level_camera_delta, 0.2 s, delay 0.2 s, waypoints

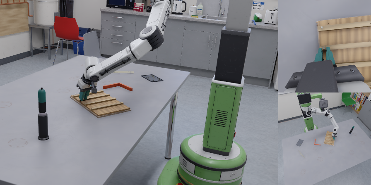R -263 642 1651, -26 90 34, 75 -4 66, 14. Base. Camera 682, 2 34 94, 100 -7 0

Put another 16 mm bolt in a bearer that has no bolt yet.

R500494500500500500500 B500499500
